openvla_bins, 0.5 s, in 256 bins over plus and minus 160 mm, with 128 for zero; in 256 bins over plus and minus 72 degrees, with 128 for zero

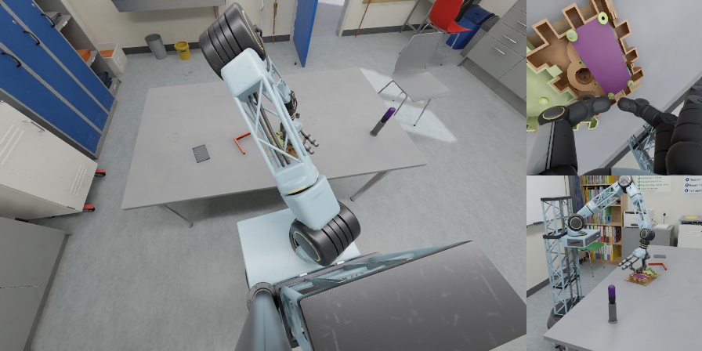R 180 -174 1030, 28 63 72, 78 29 -56, 10, tips 0 -17 158, 30 123 159, 0 16 160, -30 125 157. Base. Camera 875, 0 -48 -88

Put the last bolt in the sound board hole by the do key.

126 125 114 128 128 128 17 128 128 128 128 128 128 128 128 128 128 128 128 128 128 128
